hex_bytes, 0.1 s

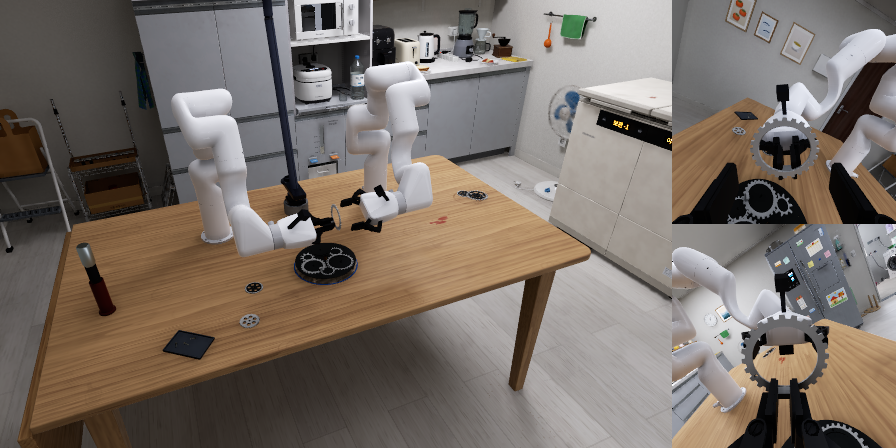R -51 723 1193, 93 -1 37, 33 50 -80, 11. L 25 695 1205, -93 2 -37, -34 -44 83, 85. Camera 902, -1 52 86, 100 3 0

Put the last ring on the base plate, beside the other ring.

7FC7F97A9800800800FFF7ED7BA74082275B82422A
